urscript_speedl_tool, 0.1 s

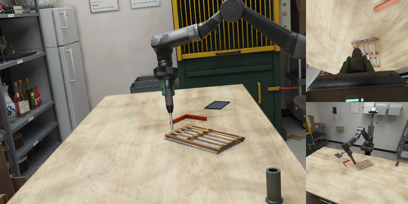R 32 368 1665, 0 87 -49, 88 23 41, 36. Base. Camera 1312, -3 24 97, 99 11 0

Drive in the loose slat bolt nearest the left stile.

speedl(in_tool([-0.010, -0.001, -0.018, 0.00, 0.00, 0.00]), a=5)
rq_move(194)
set_base([0.000, 0.000, 0.00])
